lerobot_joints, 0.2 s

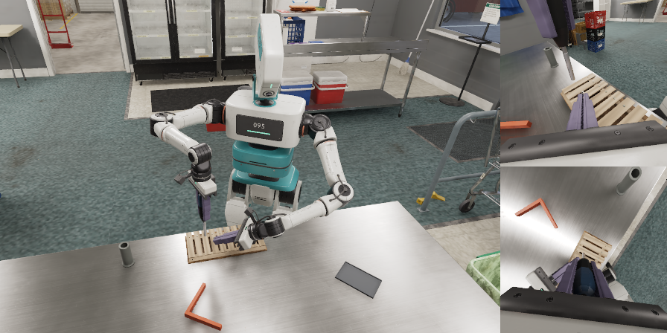R joints 100 23 -92 80 -81 94 97, 518 -100 215, 0 0 -100, -64 -77 0, 30. L joints 56 28 -73 79 -68 47 -66, 500 -59 73, 0 -85 -53, -100 0 0, 2. Torso joints 340. Base. Camera 1360 302 1035, -80 -22 -55, -28 96 3
{"right_j1.pos": 99.5, "right_j2.pos": 22.6, "right_j3.pos": -91.5, "right_j4.pos": 79.6, "right_j5.pos": -81.3, "right_j6.pos": 94.0, "right_j7.pos": 97.2, "right_grip.pos": 24, "left_j1.pos": 55.9, "left_j2.pos": 28.1, "left_j3.pos": -72.9, "left_j4.pos": 79.1, "left_j5.pos": -68.4, "left_j6.pos": 46.8, "left_j7.pos": -65.5, "left_grip.pos": 1, "t1.pos": 339.7, "forward.pos": 0.0, "left.pos": 0.0, "turn_left.pos": 0.0}

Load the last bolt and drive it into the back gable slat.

{"right_j1.pos": 100.3, "right_j2.pos": 14.1, "right_j3.pos": -91.0, "right_j4.pos": 67.1, "right_j5.pos": -81.2, "right_j6.pos": 95.2, "right_j7.pos": 93.4, "right_grip.pos": 0, "left_j1.pos": 50.8, "left_j2.pos": 25.1, "left_j3.pos": -64.0, "left_j4.pos": 67.9, "left_j5.pos": -57.7, "left_j6.pos": 53.3, "left_j7.pos": -81.7, "left_grip.pos": 0, "t1.pos": 339.7, "forward.pos": 0.0, "left.pos": 0.1, "turn_left.pos": 0.0}
